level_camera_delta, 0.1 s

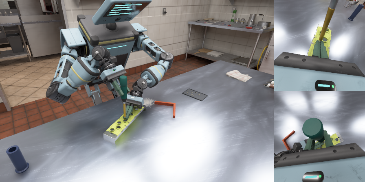R -58 378 658, 53 70 -48, -67 0 -74, 29. L -56 538 673, -35 45 -82, -92 0 40, 2. Base. Camera 601, 0 49 87, 100 0 0

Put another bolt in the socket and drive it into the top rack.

R500500499500489500471 L500504500501500500499
